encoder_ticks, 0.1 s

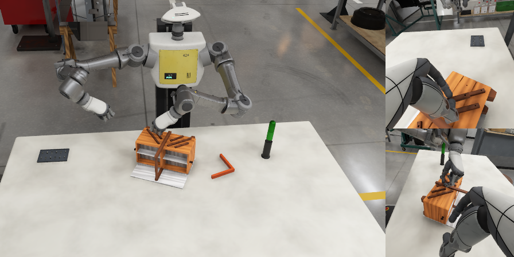R joints 52 80 -27 95 128 -97 -23, 524 -400 293, -41 7 -91, 38 92 -10, 12, tips 16 31 122, 18 71 124, 7 47 80, -11 43 71. L joints 67 21 -49 103 80 -77 32, 533 -146 200, -41 -10 -91, -46 88 11, 0, tips 18 -41 122, 19 -61 123, 7 -48 68, -11 -47 60. Torso joints 653. Base. Camera 2007 -248 1333, -78 15 -60, 15 99 5
2635,2960,1745,3129,3504,940,1790,12,16,31,122,18,71,124,7,47,80,-11,43,71,2816,2292,1490,3224,2954,1177,2413,0,18,-41,122,19,-61,123,7,-48,68,-11,-47,60,653,0,0,2048

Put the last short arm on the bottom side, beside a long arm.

2635,2960,1746,3130,3504,941,1792,11,17,31,122,18,71,124,7,47,80,-11,44,71,2836,2229,1469,3153,2953,1195,2368,0,18,-46,121,20,-55,120,7,-48,68,-11,-47,60,653,0,0,2048
